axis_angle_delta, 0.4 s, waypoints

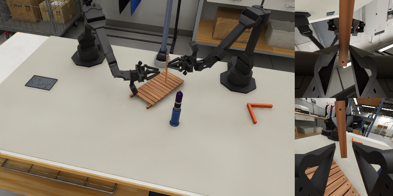R 306 14 162, -35 94 -1, 90 34 27, 34. L 274 66 193, 33 -94 -1, 91 31 27, 20. Camera 1261 138 887, -72 -12 -69, -21 98 4

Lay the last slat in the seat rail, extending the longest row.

right position: -0.4 0.9 0.0; rotation: 0.15 0.89 -0.42 0.5; gripper: 3.4
left position: 0.5 -1.0 0.0; rotation: -0.40 0.64 0.65 1.0; gripper: 1.5
